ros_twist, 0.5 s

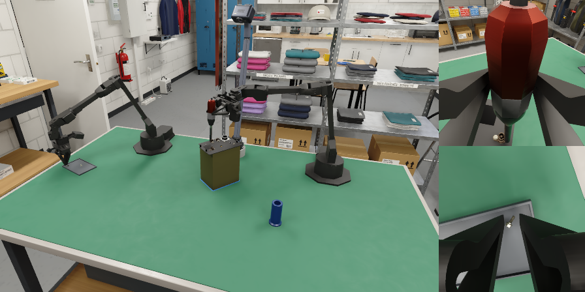R 387 -771 787, -2 1 -100, -48 -88 0, 14. L 253 -53 1082, 81 -52 -28, -53 -85 2, 33. Camera 1341 318 1507, -85 -26 -45, -29 96 0

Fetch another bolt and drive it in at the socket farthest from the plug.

right_twist: {linear: {x: 0.000, y: 0.000, z: -0.001}, angular: {x: 0.00, y: 0.00, z: 0.00}}
right_gripper: {position: 0.014}
left_twist: {linear: {x: 0.002, y: -0.002, z: 0.000}, angular: {x: 0.02, y: 0.02, z: 0.02}}
left_gripper: {position: 0.022}
